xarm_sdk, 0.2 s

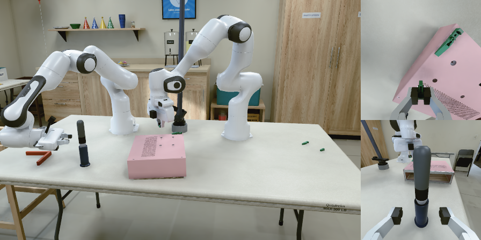R 577 -427 138, -33 94 -9, 94 33 0, 59. L 351 -35 154, -1 4 -100, 68 73 2, 9. Camera 1748 316 617, -94 -17 -29, -17 99 -1
right.set_servo_cartesian([577.2, -426.9, 138.2, 179.5, -85.0, 109.7])
right.set_gripper_position(629)
left.set_servo_cartesian([350.5, -34.7, 154.5, 179.0, -1.9, 137.0])
left.set_gripper_position(91)

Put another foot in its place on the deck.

right.set_servo_cartesian([577.3, -426.9, 138.2, 179.5, -85.1, 109.7])
left.set_servo_cartesian([350.3, -55.8, 153.4, 179.3, -1.5, 127.9])
left.set_gripper_position(0)
